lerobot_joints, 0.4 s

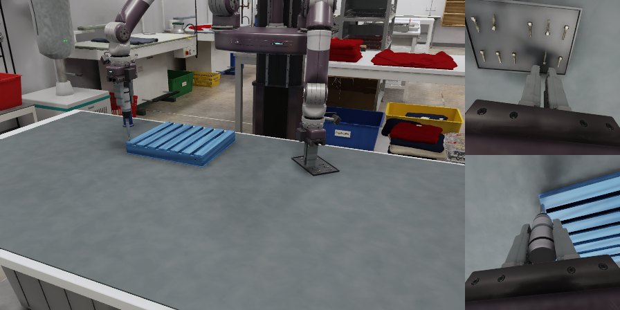R joints 16 62 15 56 -1 47 -101, 567 -338 193, -1 -1 -100, -100 9 1, 33. L joints 14 82 0 83 2 14 -68, 469 289 31, 0 -1 -100, 80 60 0, 12. Torso joints 837. Base. Camera 1628 515 532, -85 -36 -38, -39 92 0
{"right_j1.pos": 16.2, "right_j2.pos": 62.1, "right_j3.pos": 15.0, "right_j4.pos": 55.6, "right_j5.pos": -0.6, "right_j6.pos": 47.2, "right_j7.pos": -100.8, "right_grip.pos": 35, "left_j1.pos": 14.0, "left_j2.pos": 82.0, "left_j3.pos": 0.3, "left_j4.pos": 83.4, "left_j5.pos": 1.6, "left_j6.pos": 14.5, "left_j7.pos": -68.3, "left_grip.pos": 13, "t1.pos": 837.1, "forward.pos": 0.0, "left.pos": 0.0, "turn_left.pos": 0.0}

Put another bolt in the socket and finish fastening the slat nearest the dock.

{"right_j1.pos": 16.1, "right_j2.pos": 63.2, "right_j3.pos": 14.5, "right_j4.pos": 54.5, "right_j5.pos": -0.6, "right_j6.pos": 47.7, "right_j7.pos": -100.7, "right_grip.pos": 0, "left_j1.pos": 14.0, "left_j2.pos": 82.0, "left_j3.pos": 0.3, "left_j4.pos": 83.4, "left_j5.pos": 1.6, "left_j6.pos": 14.5, "left_j7.pos": -68.3, "left_grip.pos": 13, "t1.pos": 837.2, "forward.pos": 0.0, "left.pos": 0.0, "turn_left.pos": 0.0}
